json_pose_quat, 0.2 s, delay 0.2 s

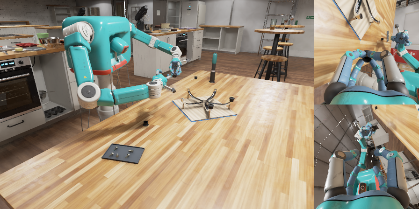R 402 -82 187, 0 100 0, -93 0 -38, 50, tips 0 -31 123, 32 0 123, 0 32 123, -32 0 124. L 439 175 143, 12 -83 -54, 58 -38 72, 16, tips 0 12 122, 11 0 122, 0 -18 122, -19 0 123. Base. Camera 623 -1159 512, -21 89 -41, 97 23 0
{"right": {"position": [0.402, -0.082, 0.187], "rotation": [0.587, -0.586, 0.395, 0.396], "gripper": 0.050, "thumb": [0.000, -0.031, 0.123], "index": [0.032, 0.000, 0.123], "middle": [0.000, 0.032, 0.123], "ring": [-0.032, 0.000, 0.124]}, "left": {"position": [0.439, 0.175, 0.143], "rotation": [0.468, 0.826, 0.299, -0.097], "gripper": 0.016, "thumb": [0.000, 0.012, 0.122], "index": [0.011, 0.000, 0.122], "middle": [0.000, -0.018, 0.122], "ring": [-0.019, 0.000, 0.123]}, "base": [0.000, 0.000, 0.000]}

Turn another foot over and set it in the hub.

{"left": {"position": [0.417, 0.086, 0.175], "rotation": [0.630, 0.741, 0.194, -0.128], "gripper": 0.002, "thumb": [0.000, 0.003, 0.118], "index": [-0.003, 0.000, 0.114], "middle": [0.000, -0.003, 0.115], "ring": [-0.003, 0.000, 0.115]}}
